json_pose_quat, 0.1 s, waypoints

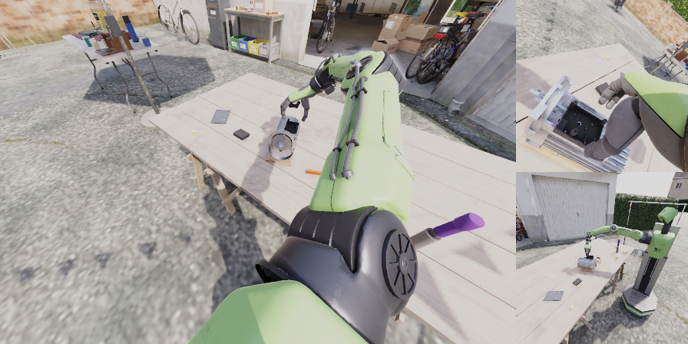R 429 -653 202, 1 1 -100, 91 42 2, 69, tips 15 5 124, 24 89 125, 7 89 125, -10 40 66. Base. Head -48 50. Camera 102 -58 618, 43 -48 -77, -74 -67 0
{"arm": {"position": [0.429, -0.653, 0.202], "rotation": [0.003, 0.539, 0.842, 0.009], "gripper": 0.069, "thumb": [0.015, 0.005, 0.124], "index": [0.024, 0.089, 0.125], "middle": [0.007, 0.089, 0.125], "ring": [-0.010, 0.040, 0.066]}, "base": [0.000, 0.000, 0.000], "head": [-0.838, 0.871]}

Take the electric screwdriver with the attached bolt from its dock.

{"arm": {"position": [0.436, -0.670, 0.220], "rotation": [0.024, 0.553, 0.832, -0.010], "gripper": 0.070, "thumb": [0.015, 0.004, 0.124], "ring": [-0.010, 0.040, 0.065]}, "head": [-0.822, 0.878]}
